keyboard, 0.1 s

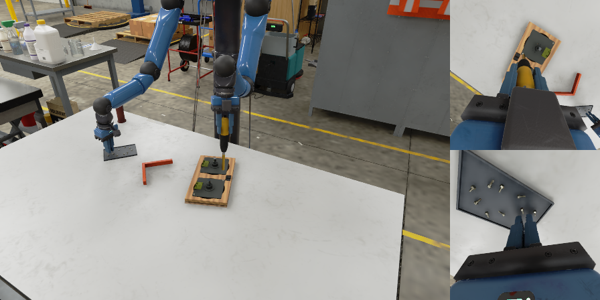R -530 762 1155, -9 99 6, -50 0 -86, 7. L 2 540 947, 0 96 -27, -99 -4 -15, 31. Base. Camera 791, 0 55 83, 100 -1 0

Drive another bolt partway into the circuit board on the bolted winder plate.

R> d1 f2 L> x31
